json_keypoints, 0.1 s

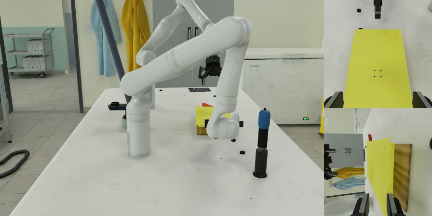R 381 -221 850, 8 96 -25, -2 -25 -97, 23. L 405 79 953, -5 -64 -77, -100 8 0, 85. Camera 166 -1569 1303, -1 96 -28, 100 1 -1
{"right": {"points": [370.7, -336.6, 880.3, 381.2, -215.4, 871.5, 380.3, -226.2, 829.4]}, "left": {"points": [411.6, 155.8, 1045.0, 352.5, 83.6, 953.0, 457.5, 74.9, 952.7]}}

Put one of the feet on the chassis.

{"right": {"points": [375.9, -333.2, 892.0, 385.1, -211.1, 879.3, 386.2, -228.8, 827.7]}, "left": {"points": [416.0, 168.8, 1050.8, 369.7, 96.2, 958.0, 450.1, 95.2, 953.6]}}
